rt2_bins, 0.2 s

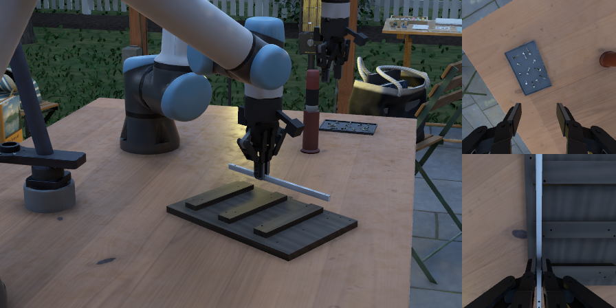R 407 130 832, 0 0 -100, -50 -87 0, 6. L 478 699 913, 0 0 -100, -43 -90 0, 55. Camera 687 -1263 1324, -23 92 -31, 97 24 0

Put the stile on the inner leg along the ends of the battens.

0 133 135 118 128 128 128 255 128 128 128 128 128 128 90
